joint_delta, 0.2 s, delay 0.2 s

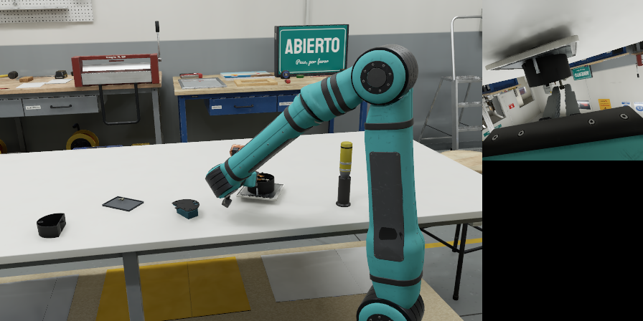R joints -48 1 130 -86 73 132, 578 261 87, 83 -51 -25, 53 85 4, 11. Camera -814 509 607, 94 -15 -32, -16 -99 -2

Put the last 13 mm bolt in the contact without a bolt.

R500504501498499506489
